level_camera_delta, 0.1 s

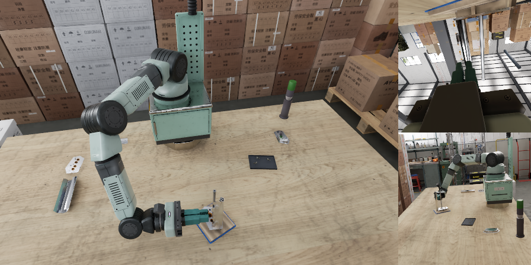R 7 696 410, 100 -1 9, -9 2 100, 8. Camera 800, -1 65 76, 100 1 0

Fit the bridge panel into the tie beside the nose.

R468474504501500505540
